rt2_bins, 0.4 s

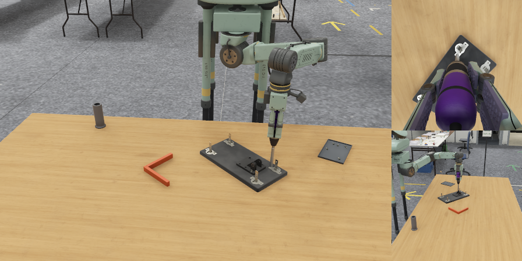R 722 145 173, -1 0 -100, 99 -13 -1, 36. Base. Camera 1823 -4 788, -86 -10 -50, -11 99 -1

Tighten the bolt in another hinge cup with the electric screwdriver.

0 128 128 131 128 128 128 213 128 128 128
